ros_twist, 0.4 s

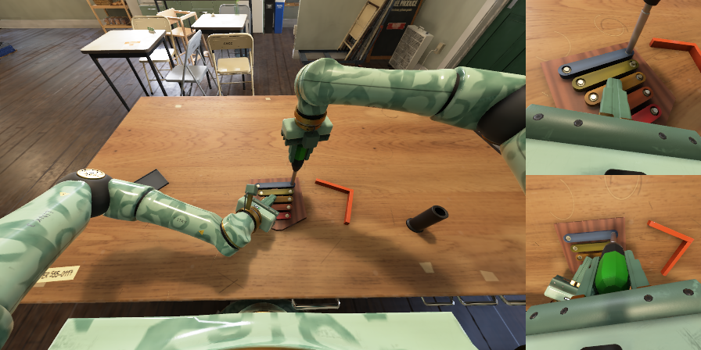R 512 -110 170, 2 1 -100, 18 -98 0, 34. L 446 -35 39, 71 -50 -50, -57 -82 0, 0. Base. Camera 165 -1 542, 60 -1 -80, -1 -100 0

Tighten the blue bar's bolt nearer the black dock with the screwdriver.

right_twist: {linear: {x: 0.000, y: 0.000, z: -0.006}, angular: {x: 0.00, y: 0.00, z: 0.00}}
right_gripper: {position: 0.000}
left_twist: {linear: {x: 0.000, y: 0.000, z: 0.000}, angular: {x: 0.00, y: 0.00, z: 0.00}}
left_gripper: {position: 0.000}
cmd_vel: {linear: {x: 0.000, y: 0.000}, angular: {z: 0.000}}
